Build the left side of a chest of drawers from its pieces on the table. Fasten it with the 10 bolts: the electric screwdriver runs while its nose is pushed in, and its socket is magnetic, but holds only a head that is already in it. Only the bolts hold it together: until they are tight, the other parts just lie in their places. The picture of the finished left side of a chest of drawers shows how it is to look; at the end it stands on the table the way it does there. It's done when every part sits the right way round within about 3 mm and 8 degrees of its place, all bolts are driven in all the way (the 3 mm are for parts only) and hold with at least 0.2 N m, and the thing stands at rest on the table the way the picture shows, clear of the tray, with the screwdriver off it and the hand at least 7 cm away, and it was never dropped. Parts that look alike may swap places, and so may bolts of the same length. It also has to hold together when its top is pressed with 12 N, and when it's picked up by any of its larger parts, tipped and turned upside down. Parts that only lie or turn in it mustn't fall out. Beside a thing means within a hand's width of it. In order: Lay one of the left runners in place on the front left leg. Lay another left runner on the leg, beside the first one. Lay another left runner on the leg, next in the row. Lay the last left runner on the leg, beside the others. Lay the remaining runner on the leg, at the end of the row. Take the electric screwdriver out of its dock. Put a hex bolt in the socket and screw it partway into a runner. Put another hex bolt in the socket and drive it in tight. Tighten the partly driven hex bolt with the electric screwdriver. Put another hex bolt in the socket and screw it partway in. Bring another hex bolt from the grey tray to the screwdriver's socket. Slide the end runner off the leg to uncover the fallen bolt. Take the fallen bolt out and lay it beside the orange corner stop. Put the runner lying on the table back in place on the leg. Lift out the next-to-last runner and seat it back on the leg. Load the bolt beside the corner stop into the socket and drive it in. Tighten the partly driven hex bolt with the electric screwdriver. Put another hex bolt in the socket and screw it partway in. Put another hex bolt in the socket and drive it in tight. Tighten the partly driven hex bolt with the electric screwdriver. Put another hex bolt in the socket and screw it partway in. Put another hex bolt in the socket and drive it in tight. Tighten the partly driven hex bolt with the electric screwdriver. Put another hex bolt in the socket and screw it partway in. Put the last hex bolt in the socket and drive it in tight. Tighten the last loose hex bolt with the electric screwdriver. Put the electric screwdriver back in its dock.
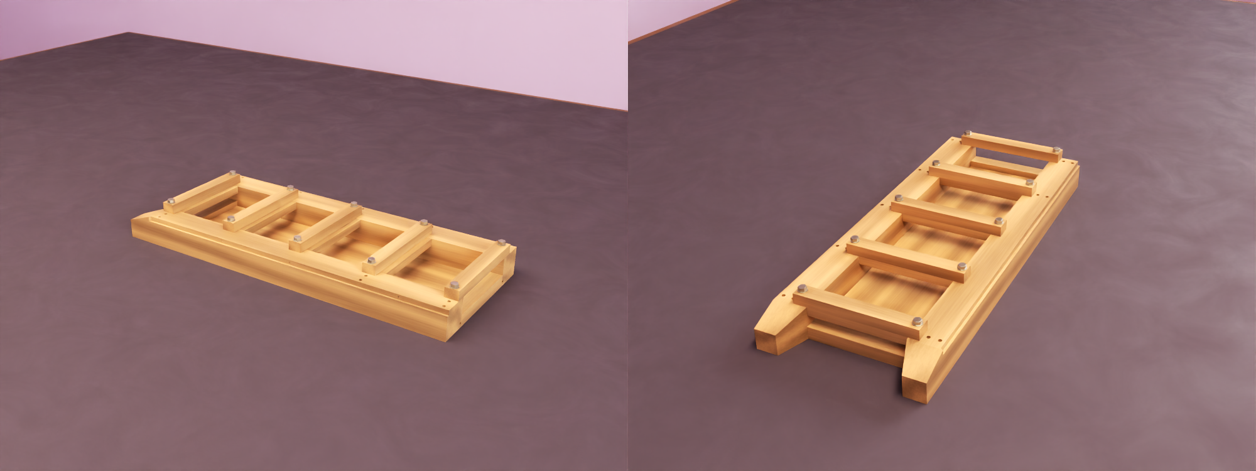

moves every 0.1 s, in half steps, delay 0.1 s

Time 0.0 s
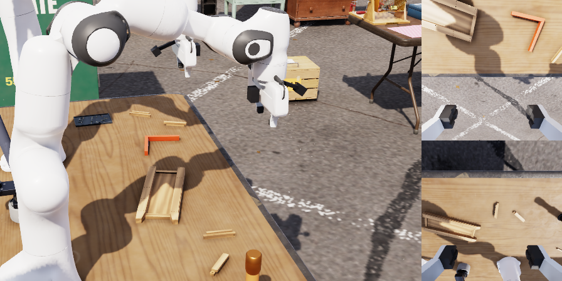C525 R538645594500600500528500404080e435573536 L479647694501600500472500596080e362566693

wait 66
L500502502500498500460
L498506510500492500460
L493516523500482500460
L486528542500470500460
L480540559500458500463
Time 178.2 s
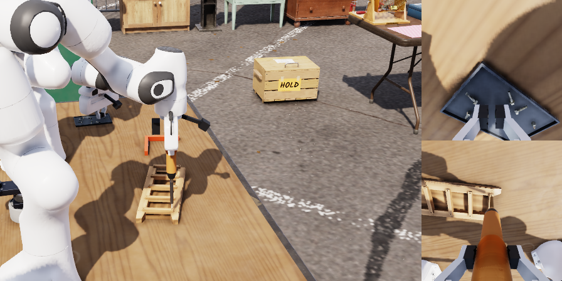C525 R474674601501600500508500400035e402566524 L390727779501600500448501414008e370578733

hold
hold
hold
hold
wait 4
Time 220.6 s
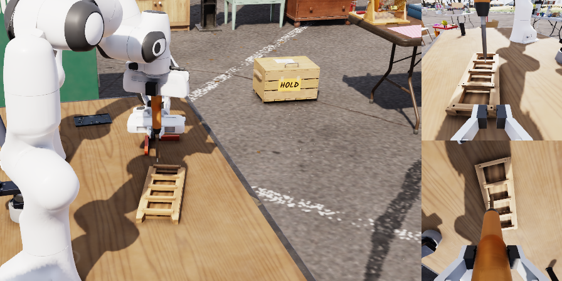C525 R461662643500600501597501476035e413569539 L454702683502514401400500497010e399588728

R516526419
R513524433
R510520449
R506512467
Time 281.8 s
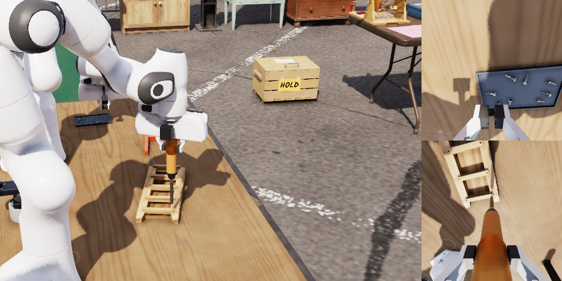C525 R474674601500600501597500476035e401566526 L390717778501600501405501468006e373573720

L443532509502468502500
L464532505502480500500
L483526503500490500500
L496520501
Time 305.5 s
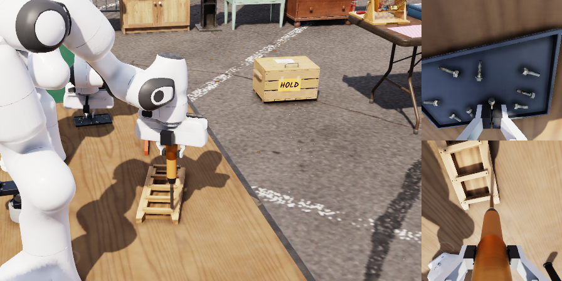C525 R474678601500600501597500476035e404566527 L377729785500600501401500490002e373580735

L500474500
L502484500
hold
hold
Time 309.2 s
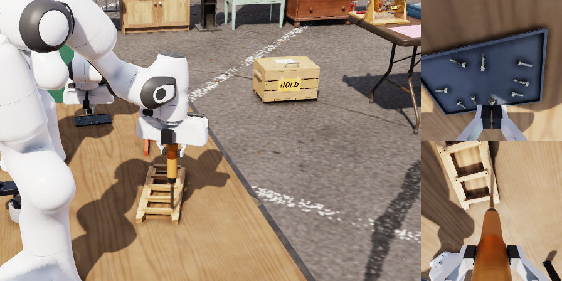C525 R475678604499600495597500476035e407567530 L378724784501600501401501489002e372577730

R511506557468500506500 L548482483484498497500
R513510561466498506500 L570482475478498496500
R509512559466498506500 L586482468473498493500
R507516556468500506500 L595484461471498492500
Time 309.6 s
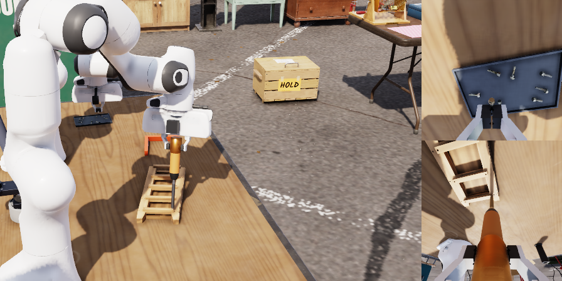C525 R477680616495594468597497477035e425572544 L392720779504599487401502487002e373574725

R507516548472500507500e557542566 L596486455469496492500
R503506527485500503500 L593486449467496490500
R500494510496500501500 L590484444467496490500
R501486504 L586484435469496492500
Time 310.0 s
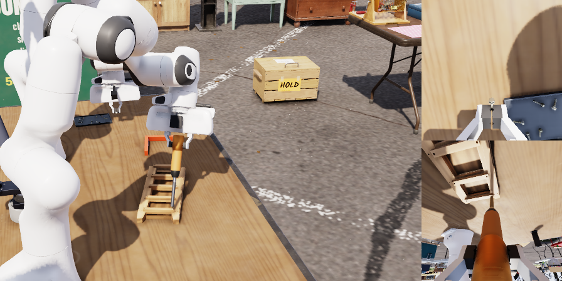C525 R478682623493589455597496477035e432578553 L412717768511593466402505483002e376575723

R498484508 L583486428469498492500
R497474518502500498500 L578486423469498492500
R492464531506500499500 L574486421469496492500
R485454546513500498500 L571484418469496492500
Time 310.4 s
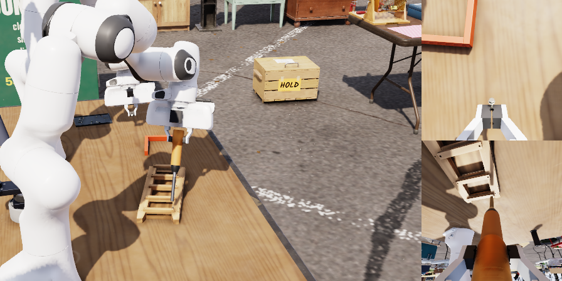C525 R477677626493590457597497477035e431577553 L429714752516583447402506480002e380576723

R477452555515500499500 L565482415467498492500
R472448560517500497500 L558480409467498492500
R468450561517500497500 L553482406469496494500
R468450561517500495500 L549482404469496494500
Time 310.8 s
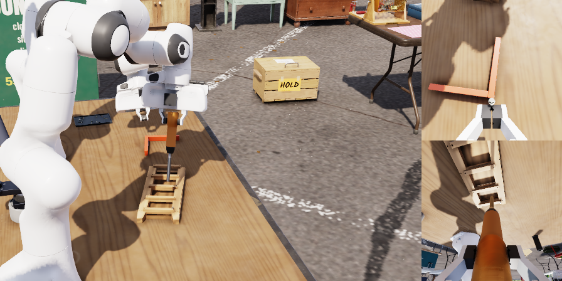C525 R471666639495595468597498476035e428576552 L442710733521568430403505476002e384577722

R466454561519500498500 L545484403469498494500
R468454561519498498500 L538484399469498494500
R472456560519500498500 L532482396469498494500
R470454559519500498500 L526480395469496494500
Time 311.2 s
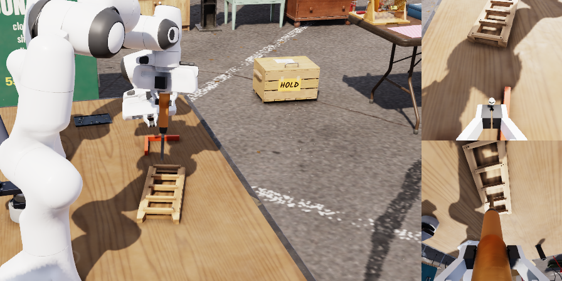C525 R464656652497598482597499476035e425575552 L451707712524550417403504474002e388578720

R469454557519500498500 L520480394469498494500
R471456557517500497500 L513484392469498494500
R475464554517500497500 L507486391471498494500
R479478545515498499500 L504486395473498495500
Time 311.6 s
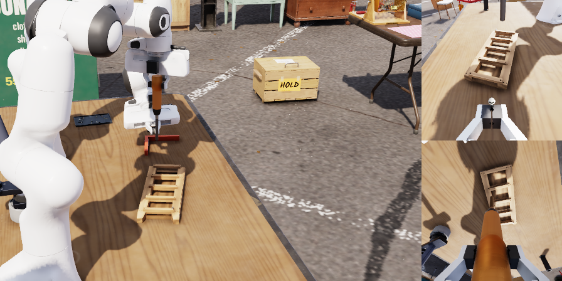C525 R458648664499600494597500476035e424575554 L454703689527530408404502472002e392579719

R481488535513500498500 L502486405474498495500
R490502522 L501492421480498498500
R494506511504500499500 L502496439486500497500
R497510504 L504500460492500498500
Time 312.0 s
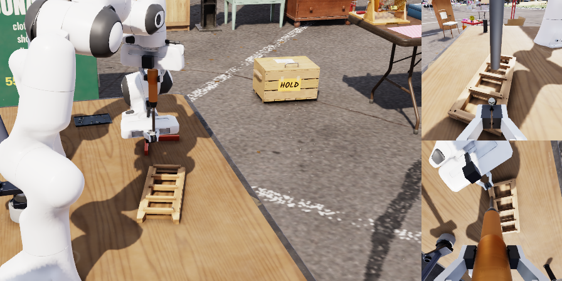C525 R455647669500600500597500476035e424576555 L454701671528516405404500472002e396581718

R498506502 L504502480
L501500494498500500500
hold
L500500500
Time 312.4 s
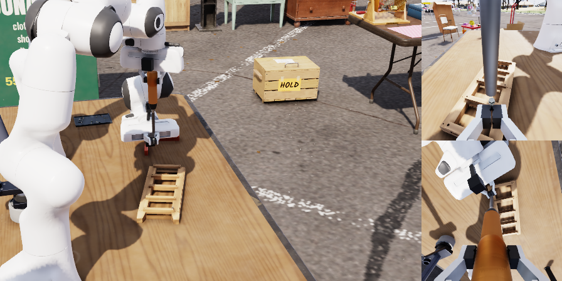C525 R455648670500600501597500476035e424576555 L455701669528513405404500472002e397582718

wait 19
R501504496
R502514492
R502520492
R501516494
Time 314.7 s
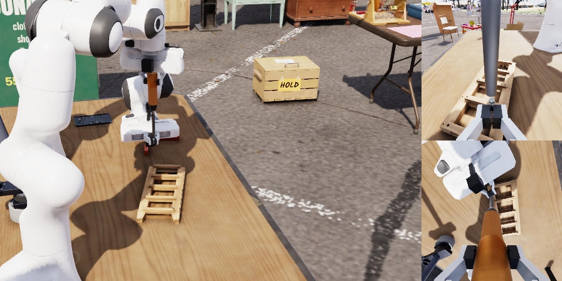C525 R455650669500600501597500476035e424576555 L455701669528513405404500472002e397582718

R500510498
R500506500
hold
R500502500
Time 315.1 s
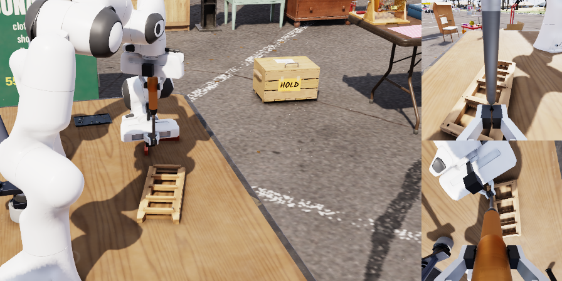C525 R455653668500600501597500476035e424576555 L455701669528514405404500472002e397582718

R500502500500506500500
R500502500500522500500
R500500500500534500500
R498500500500538500500
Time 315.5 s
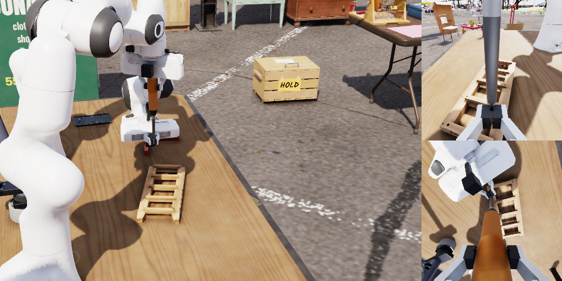C525 R455653668500600501594501466035e424576555 L455701669528514405404500472002e397582718

R498500500500538498500
R498500500500538498500
R502500500500538500500
R502500500500538500500
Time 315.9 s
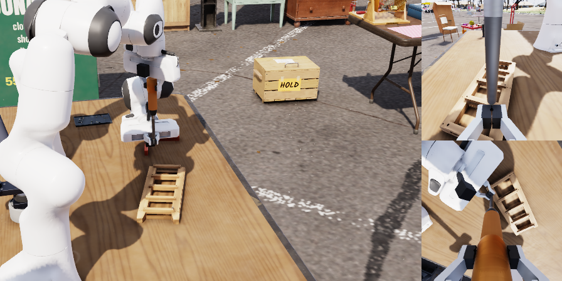C525 R455653668501600501580500440035e423576555 L455701669528514405404500472001e397582718

R500500502500538500500
R498500502500538498500
R500500500500538500500
R500500500502538500500
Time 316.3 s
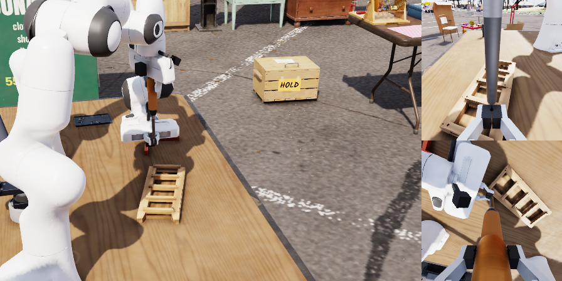C525 R455653669501600501559500419035e423576555 L455701669528514405404500472001e397582718

R500500500500538500500
R500500502500536498500
R500500500500536500500
R500500500500538500500
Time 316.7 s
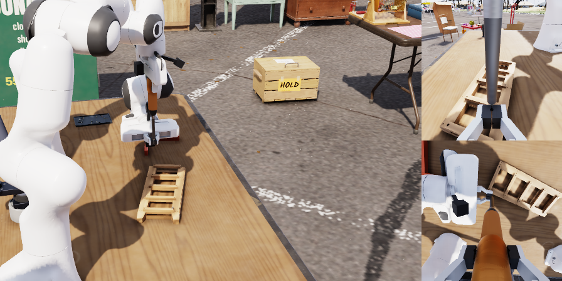C525 R455653669501600500533500406035e422576555 L455701669528514405404500472002e397582718

R500500500500538500500
R500500500500538498500
R500498500500528500500
R500498500500504500500
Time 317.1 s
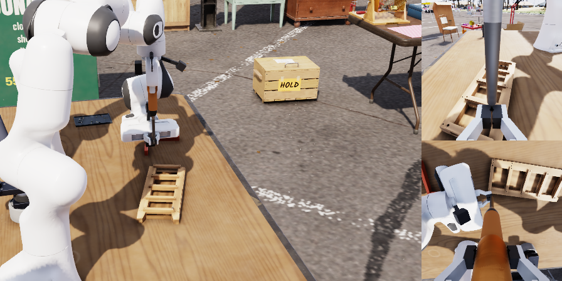C525 R454654669501600500505500400035e422576556 L455701669528513405404500472002e397582718

R500498500500490500500
hold
hold
hold
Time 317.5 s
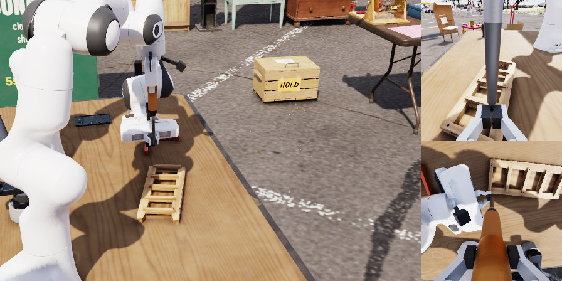C525 R455654669501600500507500400035e422576556 L455701669528513405404500472002e397582718

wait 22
L500500500500500500515
L500500500500500500508
L500500502
L497500506
L496500511502500500507
L495500526504500499500
L496502540507500495500
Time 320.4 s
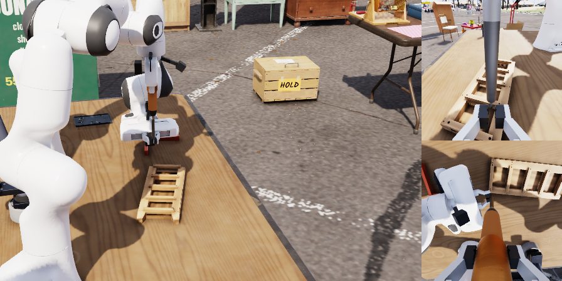C525 R455654668501600500507500400035e422576556 L454701671528515405404500472008e396582718

R500502492 L495506558512502490500
R500504480 L494510572520504483500
R499506463 L494512586528506479500
R498506445 L492512594534510474500
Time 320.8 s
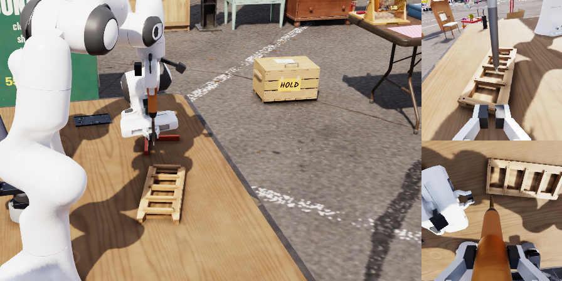C525 R454655664501600500508500400035e420574553 L453703687528525407404515475008e393580720

R498512424 L489516600536512472500
R499518410 L482520602538514473500
R500520404 L476520603540516473500
R501520402 L470518602539518475500
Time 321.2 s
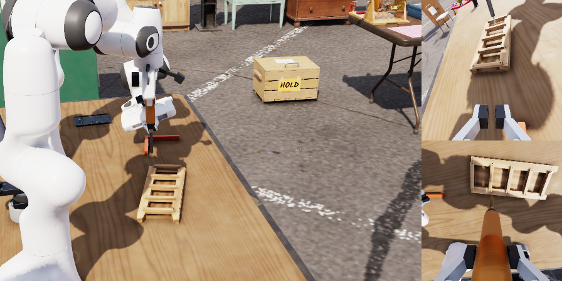C525 R454659646501600501508501400035e412569540 L449707709526544414408540493008e388578721

R501518400 L465514599537520475500
R501518400 L459510594537522475500
R501516400 L454510593539524477500
R501518400 L448514592539526479500
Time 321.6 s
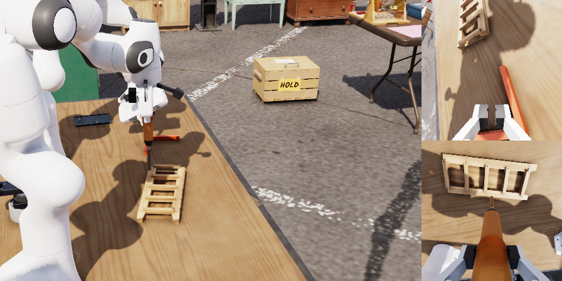C525 R455663625501600501508501400035e402566526 L440709729523562425419554521008e383576722

R498518406 L444514587538528481500
R496518414 L441514582538530481500
R493520431 L436514579538532483500
R493524450 L428516576536534484500
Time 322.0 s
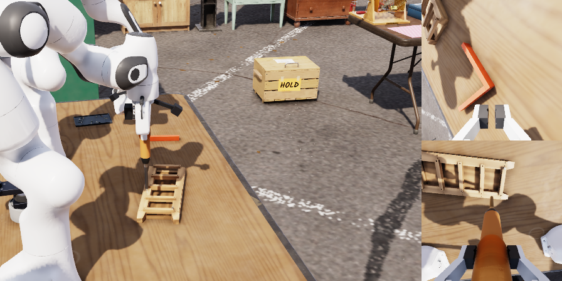C525 R454668606501600501507501400035e394567515 L427712748518578440435555553008e378575722

R494524470 L421516572535534486500
R496522487 L420514568537536489500
R498516498 L416514563536538491500
R500510500 L414514557536538493500
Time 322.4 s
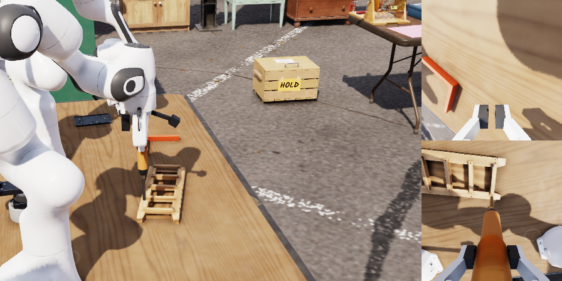C525 R453673602501600500507500400035e393567514 L410715763513590458459543580008e374573722

R500504502 L409514552536540495500
L406514545535542497500
L403516538533542498500
L404516532532542502500
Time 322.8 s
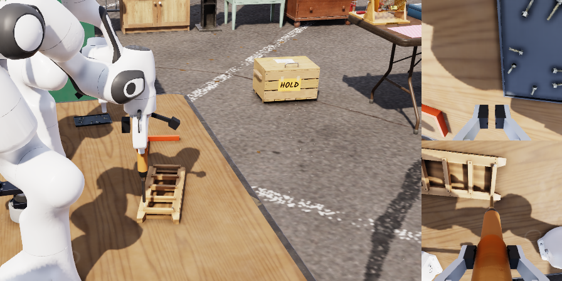C525 R453674602501600500507500400035e394567515 L390718773507598480488521597008e369572722

L410518523530538504500
L422524515526532505500
L441528509519524506500
L462532505511516504500
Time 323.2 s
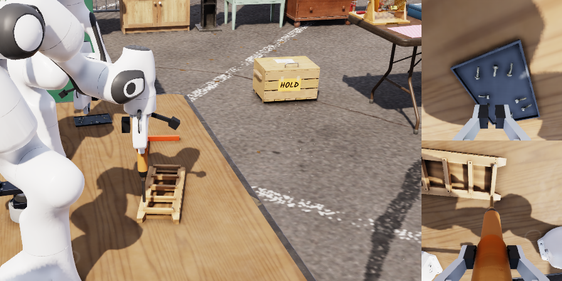C525 R453674602501600500507500400035e394567515 L373722777502600497513503599008e367574726

L481528502506508503500
L492520500
L500510500
hold
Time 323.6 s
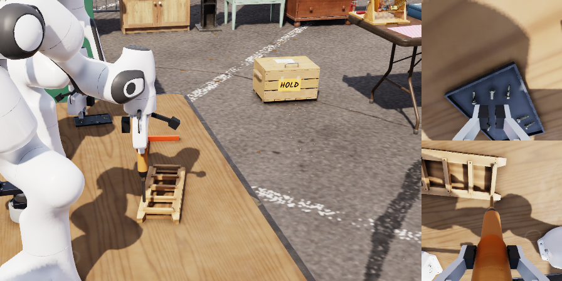C525 R453674602501600500507500400035e394567515 L371727778500600500516500599008e367577732

L500502500
hold
hold
hold
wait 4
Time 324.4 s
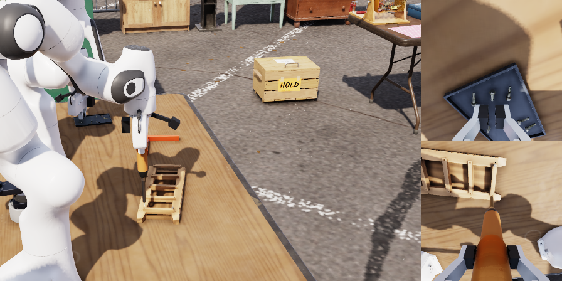C525 R453674602501600500507500400035e394567515 L371727778500600500516500599008e368577732

hold
hold
hold
hold
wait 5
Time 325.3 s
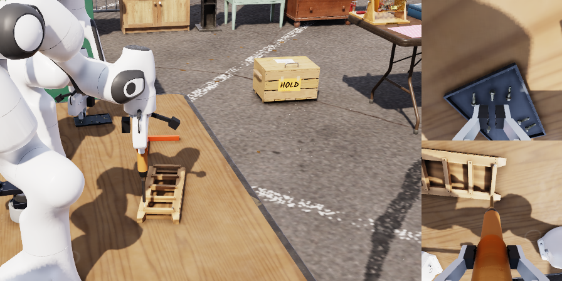C525 R453674602501600500507500400035e394567515 L371727778500600500516500599008e368577732

hold
hold
hold
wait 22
R500502498 L500504500
